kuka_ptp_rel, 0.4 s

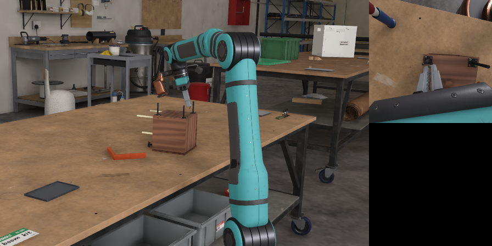R joints 36 9 91 -14 88 -61, 564 -431 194, -24 -13 -96, -45 89 -1, 6. Base. Camera -501 1337 555, 51 -83 -21, -85 -53 3

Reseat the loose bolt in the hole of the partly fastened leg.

PTP_REL {A1 0.12, A2 0.02, A3 0.56, A4 0.01, A5 -0.57, A6 -0.37}
GRIP(0.0)
